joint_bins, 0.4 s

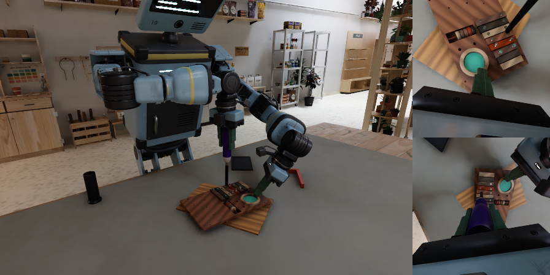R joints 106 12 -89 96 -94 89 -18, 435 17 200, -1 3 -100, 98 22 0, 34. L joints 78 12 -63 50 86 -89 -101, 533 72 44, -34 -41 -84, -76 64 -1, 0. Torso joints 456. Base. Camera 1022 -445 472, -80 51 -31, 55 83 -3

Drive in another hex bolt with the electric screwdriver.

130 129 129 113 130 128 89 47 128 128 128 128 128 128 128 0 128 128 128 128
